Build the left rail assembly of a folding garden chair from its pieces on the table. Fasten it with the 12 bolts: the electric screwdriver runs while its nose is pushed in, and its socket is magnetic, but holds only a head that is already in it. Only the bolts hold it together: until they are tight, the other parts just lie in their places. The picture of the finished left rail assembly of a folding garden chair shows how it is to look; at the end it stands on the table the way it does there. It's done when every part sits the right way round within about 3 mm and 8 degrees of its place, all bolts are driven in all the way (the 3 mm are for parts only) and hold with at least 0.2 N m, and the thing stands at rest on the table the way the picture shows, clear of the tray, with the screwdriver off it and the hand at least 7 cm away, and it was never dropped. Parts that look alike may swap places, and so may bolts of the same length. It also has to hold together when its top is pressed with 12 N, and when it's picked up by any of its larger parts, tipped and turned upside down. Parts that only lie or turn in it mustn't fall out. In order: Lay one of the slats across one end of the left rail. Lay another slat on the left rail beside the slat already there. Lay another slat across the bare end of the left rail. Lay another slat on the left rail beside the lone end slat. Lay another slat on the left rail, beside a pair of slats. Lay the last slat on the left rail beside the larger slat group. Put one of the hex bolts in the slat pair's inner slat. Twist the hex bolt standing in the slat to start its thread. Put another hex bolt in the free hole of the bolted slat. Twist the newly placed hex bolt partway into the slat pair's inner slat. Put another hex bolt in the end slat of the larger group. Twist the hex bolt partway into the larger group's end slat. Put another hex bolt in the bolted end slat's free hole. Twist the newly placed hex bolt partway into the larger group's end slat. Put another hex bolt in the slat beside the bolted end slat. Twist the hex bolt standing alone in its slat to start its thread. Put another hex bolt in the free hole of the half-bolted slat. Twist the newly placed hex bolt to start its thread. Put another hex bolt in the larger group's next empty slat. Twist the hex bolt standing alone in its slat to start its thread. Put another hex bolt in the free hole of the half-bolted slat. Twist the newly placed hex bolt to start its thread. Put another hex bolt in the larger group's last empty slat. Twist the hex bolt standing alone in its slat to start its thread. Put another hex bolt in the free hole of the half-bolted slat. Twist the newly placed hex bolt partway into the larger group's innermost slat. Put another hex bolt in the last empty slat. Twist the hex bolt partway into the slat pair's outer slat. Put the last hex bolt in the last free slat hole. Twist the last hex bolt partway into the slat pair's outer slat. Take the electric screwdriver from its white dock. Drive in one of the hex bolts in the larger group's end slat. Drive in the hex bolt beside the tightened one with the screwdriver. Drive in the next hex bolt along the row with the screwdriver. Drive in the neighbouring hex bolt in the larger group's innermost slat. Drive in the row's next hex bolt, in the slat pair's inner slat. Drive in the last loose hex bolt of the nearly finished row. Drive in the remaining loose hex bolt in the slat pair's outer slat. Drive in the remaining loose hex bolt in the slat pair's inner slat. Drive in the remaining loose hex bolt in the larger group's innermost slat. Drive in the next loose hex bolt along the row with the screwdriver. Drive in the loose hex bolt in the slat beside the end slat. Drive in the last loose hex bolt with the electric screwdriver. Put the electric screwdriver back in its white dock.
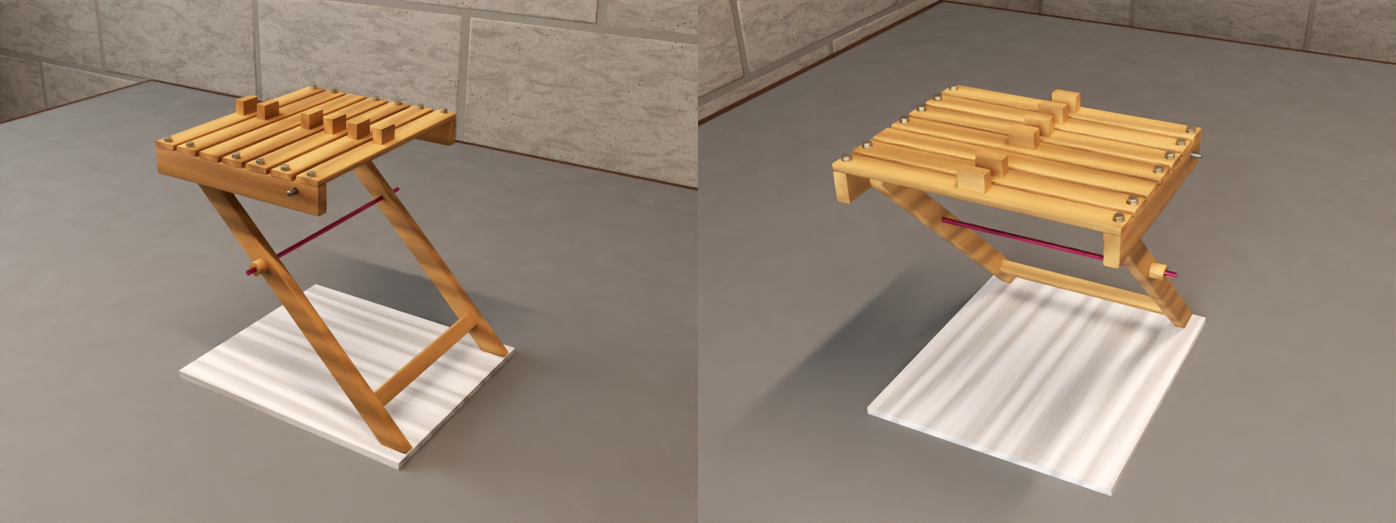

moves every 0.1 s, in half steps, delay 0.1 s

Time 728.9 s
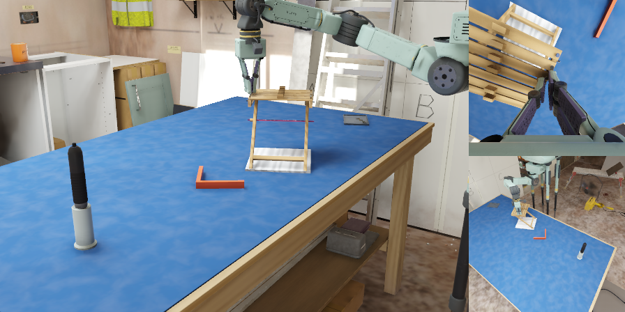C518 R512576647501600501404501473005e593536679

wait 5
R500504502
hold
R502502502
hold
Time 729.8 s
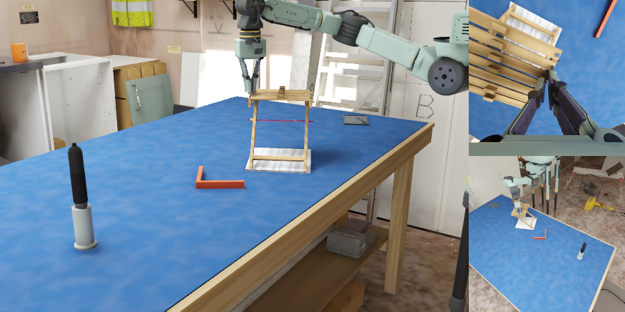C518 R513576647501600501404501473005e593536679

R502504498
hold
R500504496
R498502498
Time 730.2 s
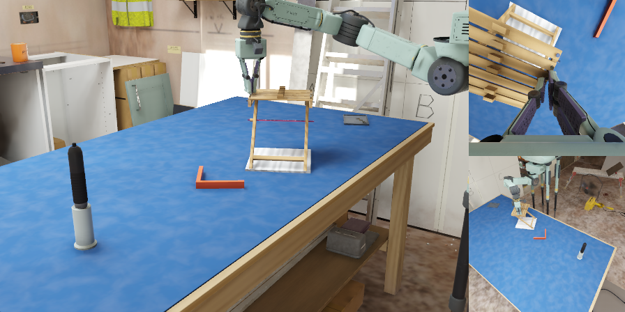C518 R513576646500600501404501474005e593536680

R498504500
R498504504
hold
R500504504
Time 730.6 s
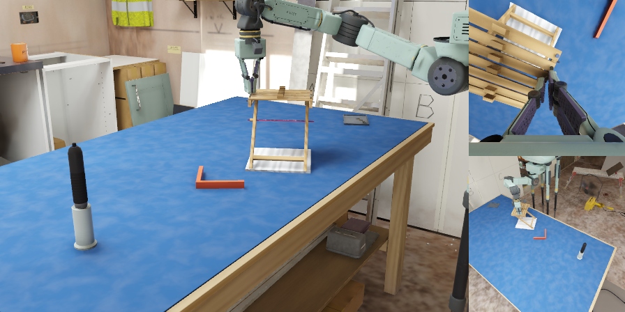C518 R512576647501600501404501473005e593536679

R504502502
R504502500
R504502498
R502504498
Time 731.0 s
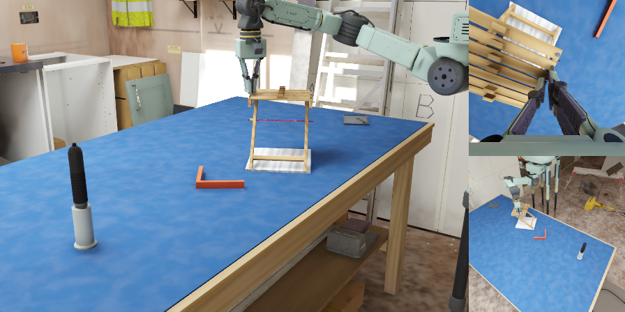C518 R513576647500600501404500474005e594536680

R500504498500508498500
R502502500500532498500
R504502500500556500500
R504504500500566500500
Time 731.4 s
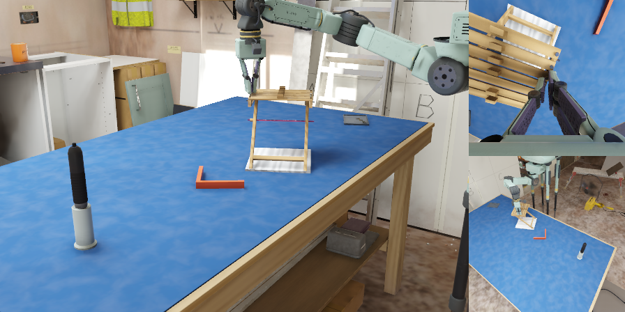C518 R513576647501600501401501483005e593535679

R504504498498570500500
R504502498498570500500
R504504498500568500500
R504504498500568500500
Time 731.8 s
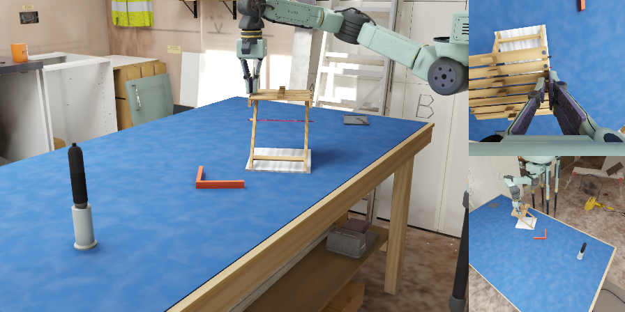C518 R514576647501600500407501537005e595533680

R502504496500570500500
R502504496500568498500
R502504496500570498500
R502504496500568500500
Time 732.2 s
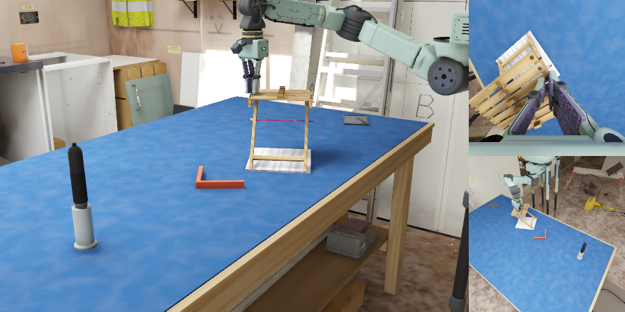C518 R515576646501600500432501573005e596531680

R502504496500568500500
R500504496500570500500
R500504496500570500500
R500504496500570500500
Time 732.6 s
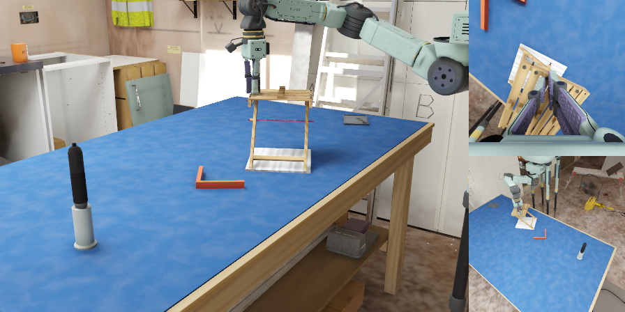C518 R515576645501600499482501598005e597528679

R500504496500570500500
R498504498500570500500
R498504498500562500500
R500504500500534498500
